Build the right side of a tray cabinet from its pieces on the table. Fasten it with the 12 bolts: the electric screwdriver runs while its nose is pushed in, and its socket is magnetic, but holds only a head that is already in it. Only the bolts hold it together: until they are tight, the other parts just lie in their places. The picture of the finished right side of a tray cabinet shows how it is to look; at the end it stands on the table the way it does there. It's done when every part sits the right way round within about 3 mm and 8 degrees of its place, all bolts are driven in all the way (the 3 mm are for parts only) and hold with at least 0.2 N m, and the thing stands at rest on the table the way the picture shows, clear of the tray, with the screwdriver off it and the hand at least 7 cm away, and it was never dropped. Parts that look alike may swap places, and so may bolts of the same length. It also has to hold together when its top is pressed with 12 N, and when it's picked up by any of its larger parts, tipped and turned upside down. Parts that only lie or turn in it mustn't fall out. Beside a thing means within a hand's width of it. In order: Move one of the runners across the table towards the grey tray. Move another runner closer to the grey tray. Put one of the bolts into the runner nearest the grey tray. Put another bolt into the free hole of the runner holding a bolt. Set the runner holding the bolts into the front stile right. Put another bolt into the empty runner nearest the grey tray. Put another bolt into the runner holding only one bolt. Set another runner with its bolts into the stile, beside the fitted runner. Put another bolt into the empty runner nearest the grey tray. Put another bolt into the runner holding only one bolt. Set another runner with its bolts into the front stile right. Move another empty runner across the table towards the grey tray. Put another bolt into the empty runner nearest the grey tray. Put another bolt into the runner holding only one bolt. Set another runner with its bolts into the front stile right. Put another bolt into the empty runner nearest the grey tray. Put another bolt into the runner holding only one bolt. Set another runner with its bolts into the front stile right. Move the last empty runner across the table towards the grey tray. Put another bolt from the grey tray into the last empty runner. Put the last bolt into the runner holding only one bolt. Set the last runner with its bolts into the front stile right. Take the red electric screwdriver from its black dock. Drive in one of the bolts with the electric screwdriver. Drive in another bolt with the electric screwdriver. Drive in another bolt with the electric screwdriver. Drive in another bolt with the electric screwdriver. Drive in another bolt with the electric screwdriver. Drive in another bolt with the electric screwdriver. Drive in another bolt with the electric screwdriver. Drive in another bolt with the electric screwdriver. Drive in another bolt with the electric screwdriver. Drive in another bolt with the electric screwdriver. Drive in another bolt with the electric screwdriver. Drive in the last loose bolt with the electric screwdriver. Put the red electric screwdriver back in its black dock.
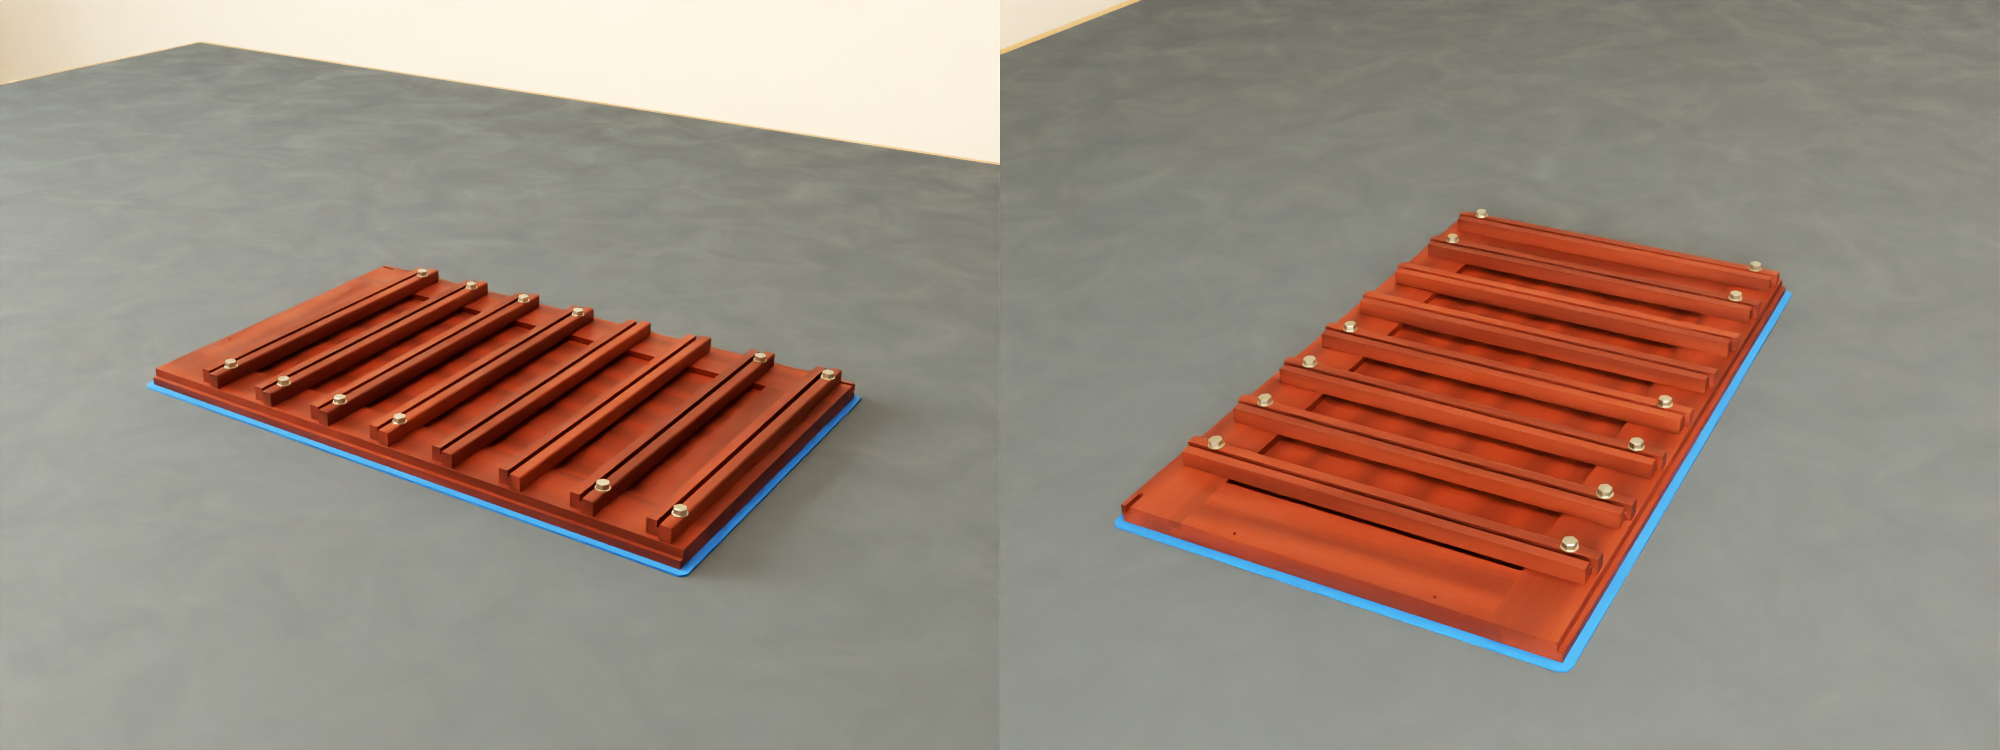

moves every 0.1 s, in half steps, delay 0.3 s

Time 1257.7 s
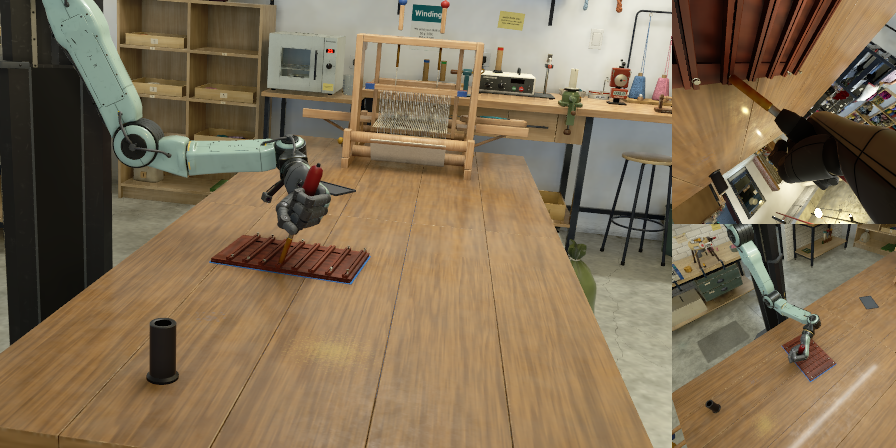C516 R485610620460504408581548467000t544578623i527550578m507549578r487543574e399588683

R499488501
R500486500502500496500
R504484499500500494500t498507494
R511482497497500489500m499501495
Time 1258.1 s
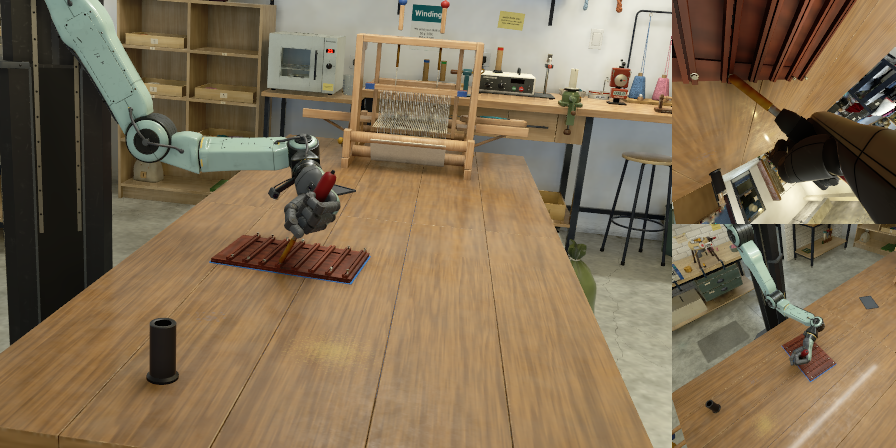C516 R487610619460502408578554467000t544578622i527550578m507549578r487543574e403586682

R521482496496500479500
R530484494494500473500
R534486492492500469500i501504488
R533492494491498467500
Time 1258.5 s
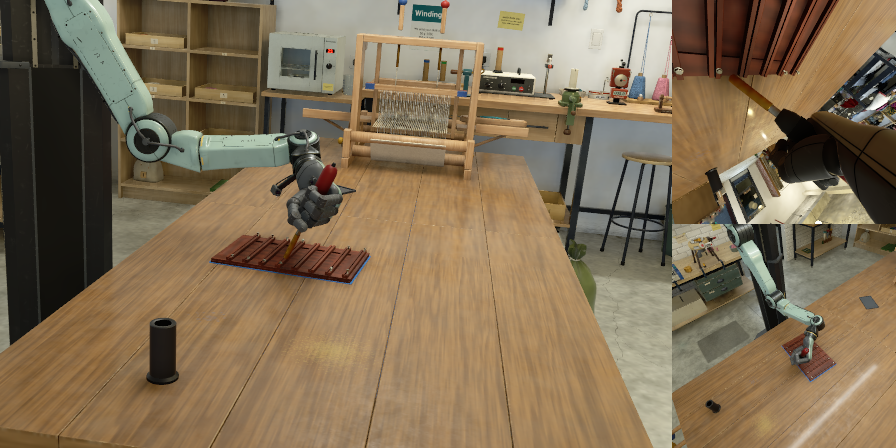C516 R490607619460504408582546466000t544578621i527550578m507548578r487543574e403585682

R531494495491498467500t498506496
R528494495494498473500m500502495r499507489
R521496496495498480500
R511500497497500489500
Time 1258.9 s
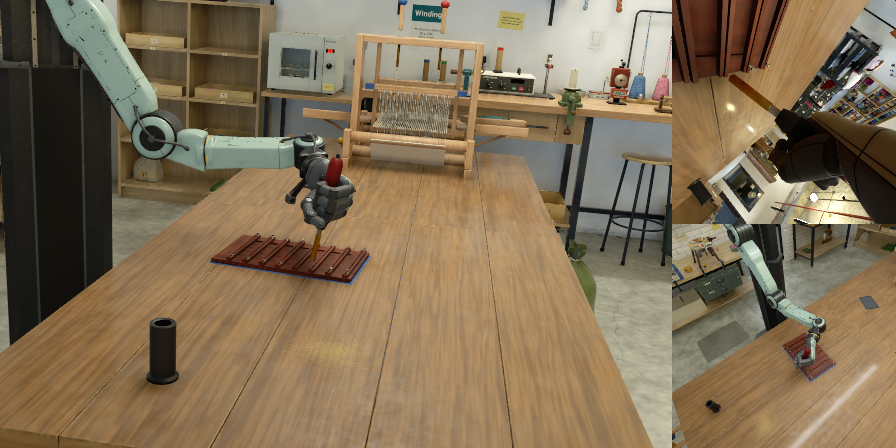C516 R496605618461506408590525464000t544578621i527550578m506548578r487543574e406584682

R504498499500500494500
R500498500m501501495
hold
hold
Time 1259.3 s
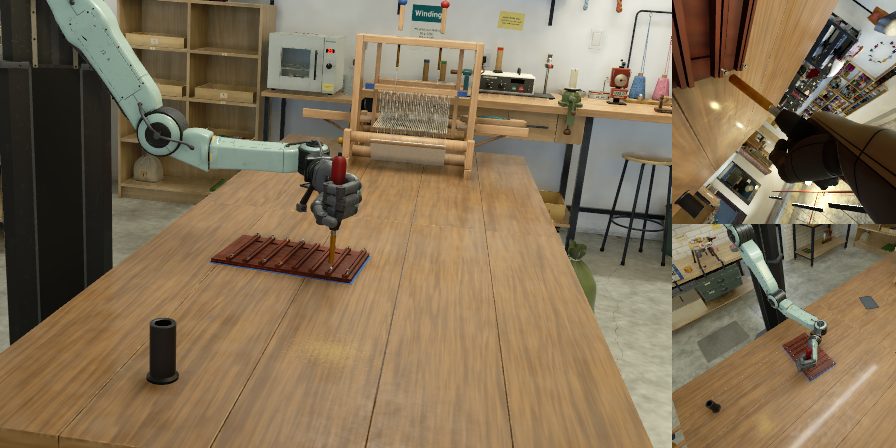C516 R501604617462507408592512463000t544578621i527550578m507549578r487543574e409582682

Rt497506497
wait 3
Rm500502495
hold
Rt498506495r500507489
hold
hold
R500502500
R500508500m499502495
R499514499
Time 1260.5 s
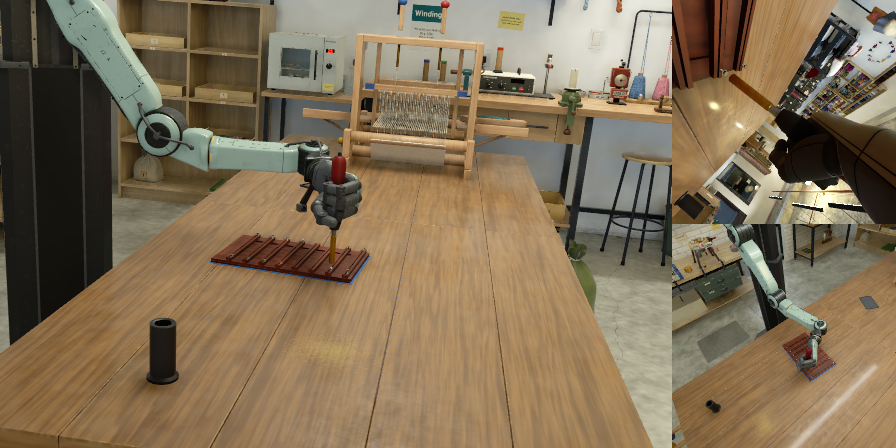C516 R501604617462507408592512463000t544578622i527550578m507549578r487543574e409582682

R499514499
Rr499507489
R500502500
Ri501504489
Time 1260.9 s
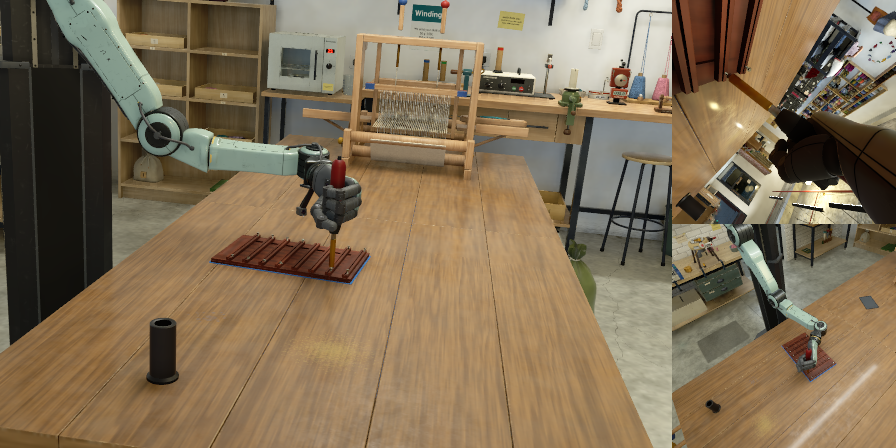C516 R501607617462507408592512463000t544578622i527550578m507549578r487543574e409582682

hold
Rm500502495
hold
R499500499
R499502499
R497506497
Rm501502495
R499508499
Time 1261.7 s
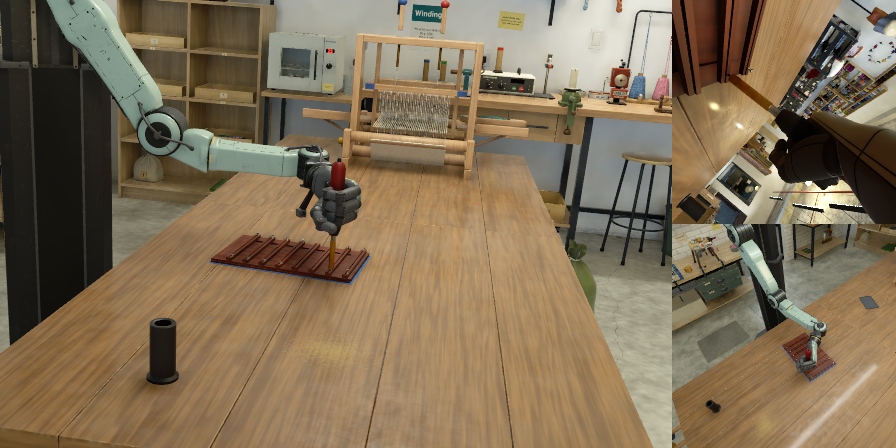C516 R500607616462508408592512463000t544578622i527550578m507549578r487543574e409582682

R499510499
hold
hold
hold
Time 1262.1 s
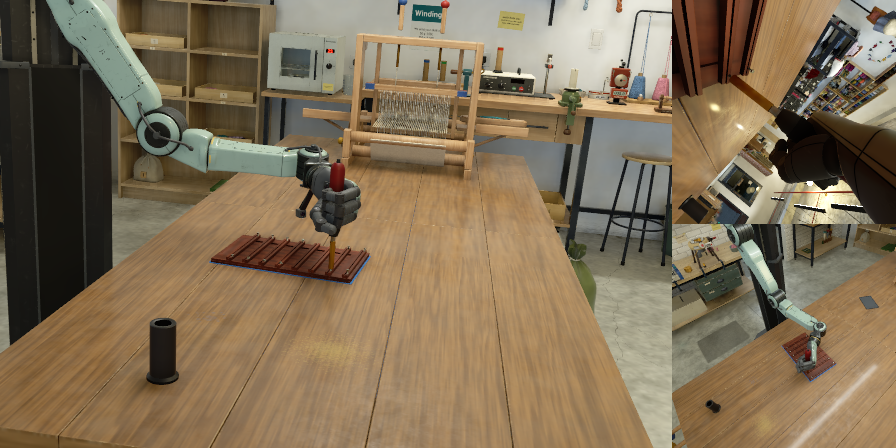C516 R500608616462509408592512464000t544578622i527550578m507549578r487543574e409582682

R500506500m500502495
hold
hold
hold
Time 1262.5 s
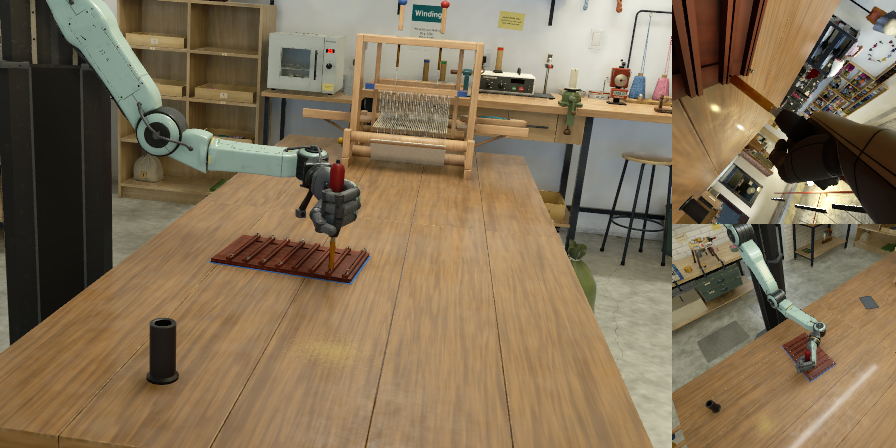C516 R500608616463509408592512464000t544578622i527550578m507549578r487543574e409582682

R499506501
hold
R500506500
R500506500
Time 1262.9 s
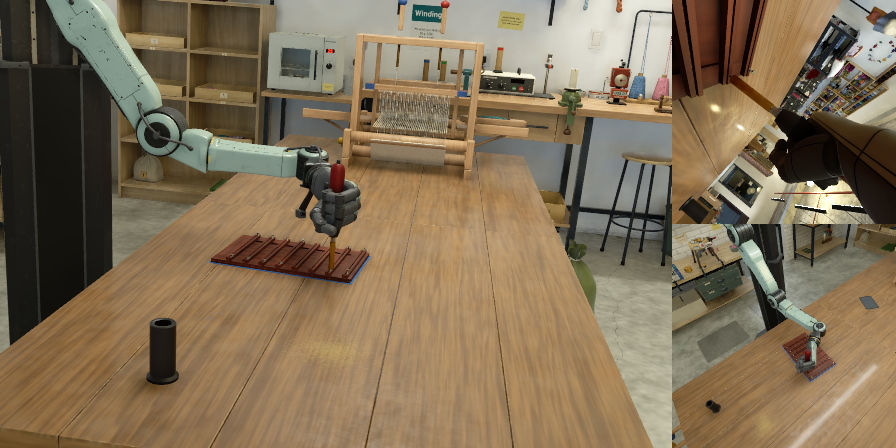C516 R500608616463509408592512464000t544578622i527550578m507549578r487543574e409582682

Rm499502495
R499506501t498506497
hold
hold
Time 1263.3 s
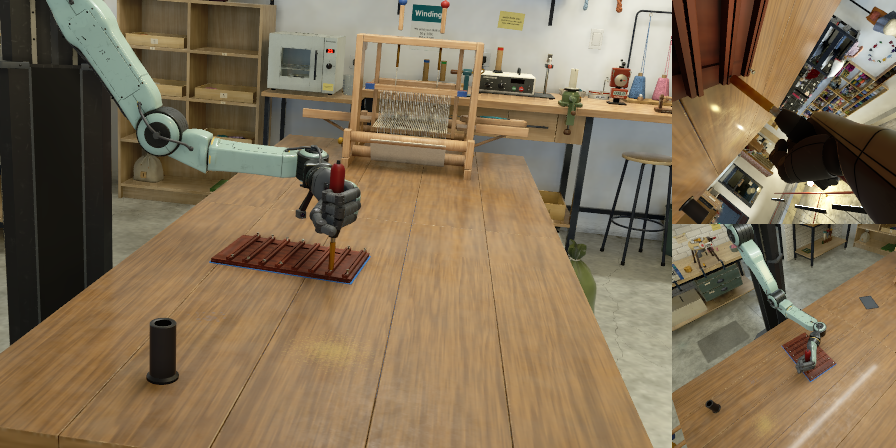C516 R500609616463509408592512464000t544578622i527550578m507549578r487543574e409582682

hold
R500506500
Rt497507495m500502495
hold
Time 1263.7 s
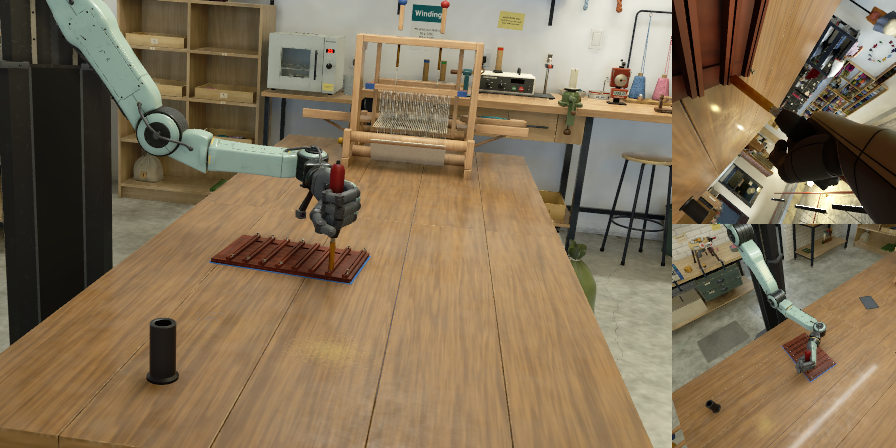C516 R500609616463509408592512464000t544577623i527550578m507549578r487543574e409582682

hold
hold
R497508500m501502495
Rt498507495
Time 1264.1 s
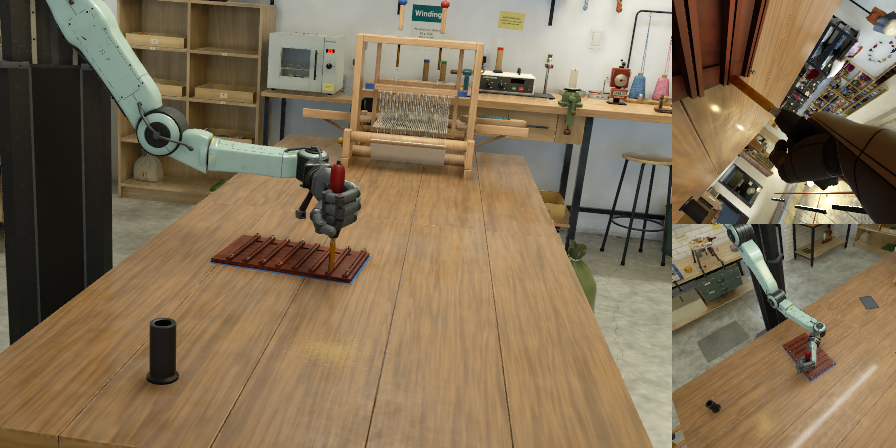C516 R500609616463509408592512464000t544578623i527550578m507549578r487543574e409582682

hold
hold
R500506500t497507494
hold
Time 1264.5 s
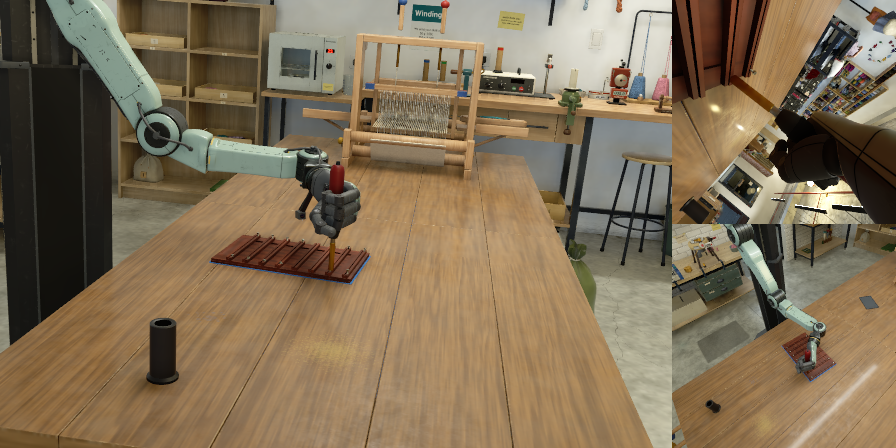C516 R500609616463509408592512464000t544578622i527550578m507549578r487543574e409582682

hold
R499506501
Rm500502495
Rt498506496
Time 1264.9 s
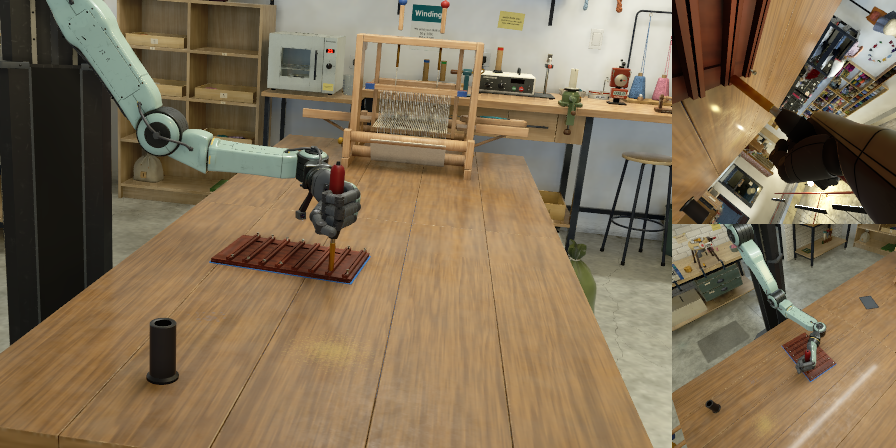C516 R500609616463509408592512464000t544578621i527550578m507549578r487543574e409582682

hold
hold
R499506501
hold
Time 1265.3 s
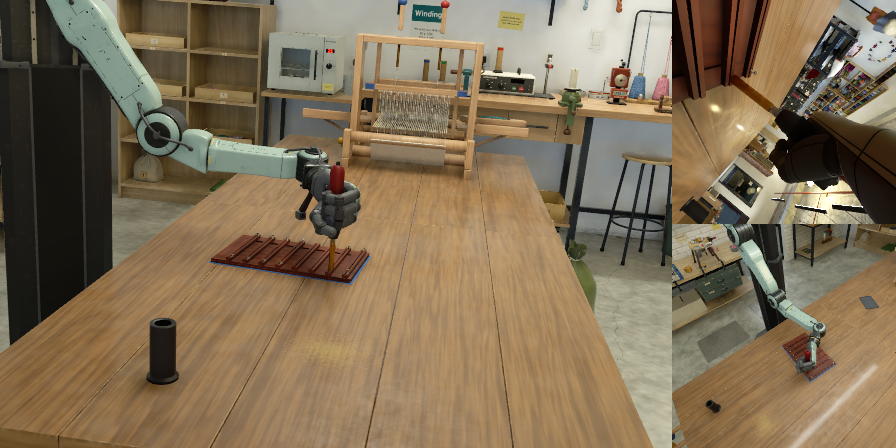C516 R500609616463509408592512464000t544578621i527550578m507549578r487543574e409582682

R500508500m499502495r499507489
hold
Rt498506497
Rm500501495
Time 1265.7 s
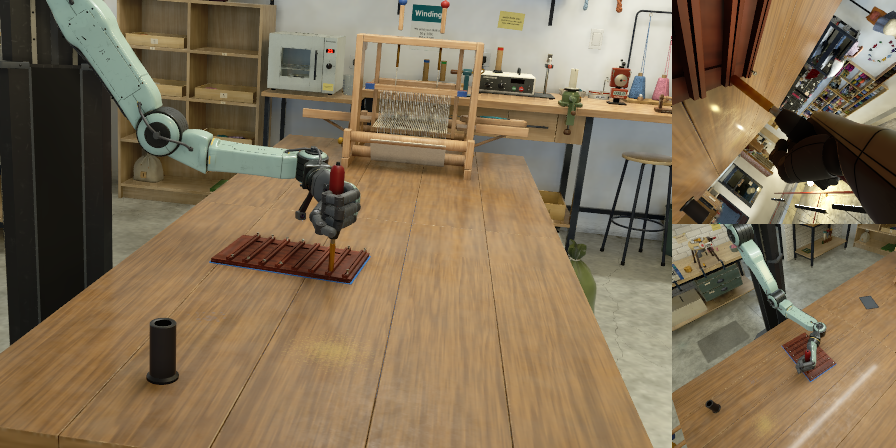C516 R500609616463509408593512464000t544578621i527550578m507549578r487543574e409582682

hold
hold
hold
Rt497506495
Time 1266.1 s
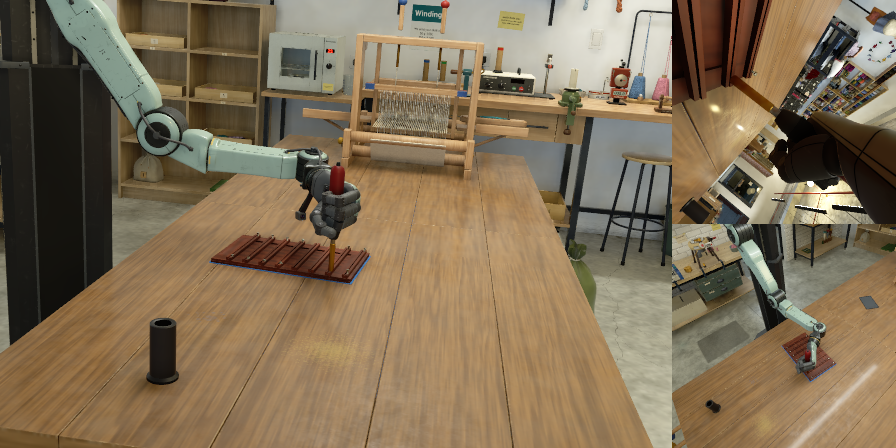C516 R500610616463509408593512464000t544578623i527550578m507549578r487543574e409582682

hold
hold
hold
hold
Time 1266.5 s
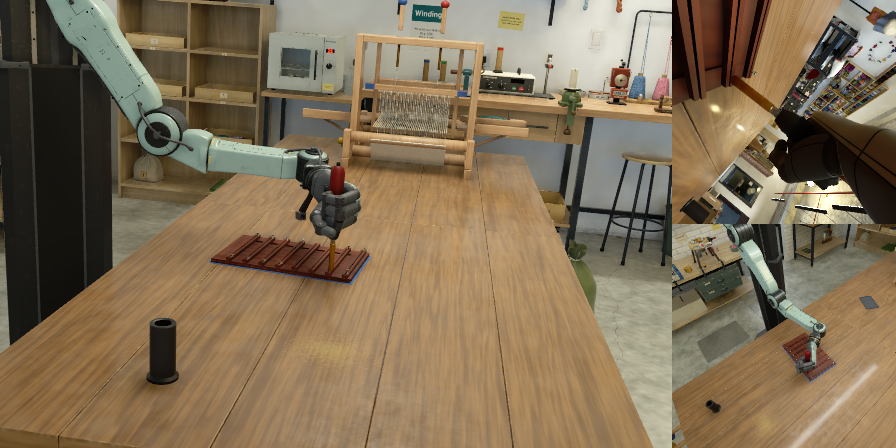C516 R500610616463509408592512464000t544578622i527550578m507549578r487543574e409582682

Rm501501495
hold
hold
hold
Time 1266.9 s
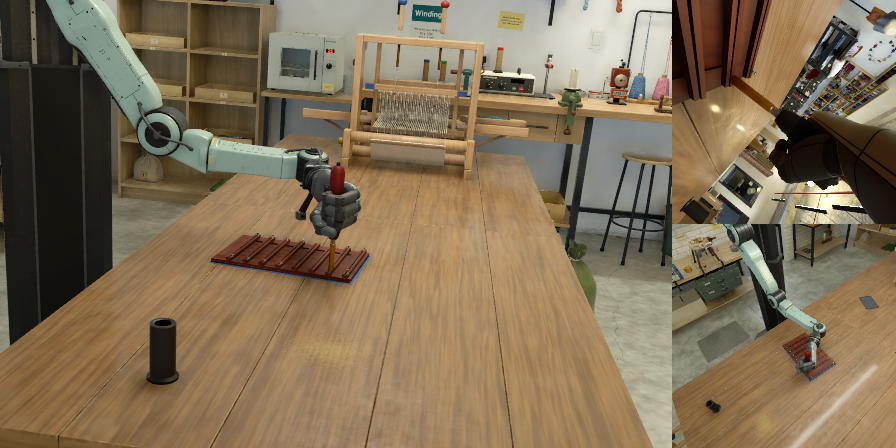C516 R500610616463509408592512464000t544578622i527550578m507549578r487543574e409582682

hold
Ri501504488m500501495
hold
hold
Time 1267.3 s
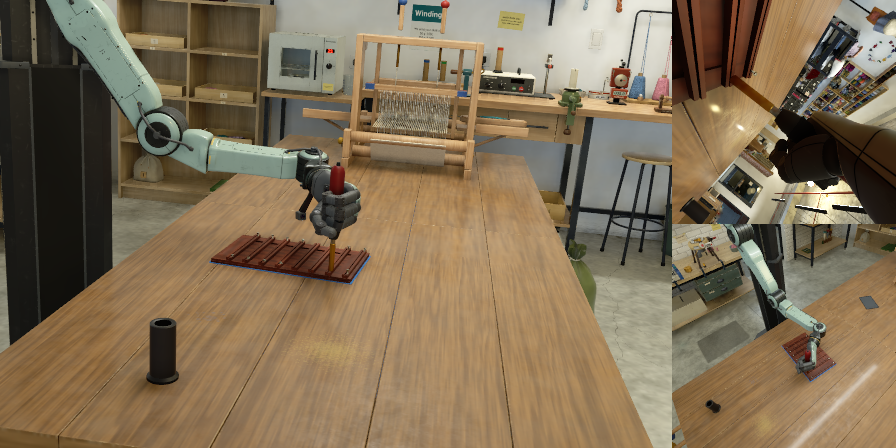C516 R500609616463509408592512464000t544578622i527550578m507549578r487543574e409582682

hold
hold
hold
hold
hold
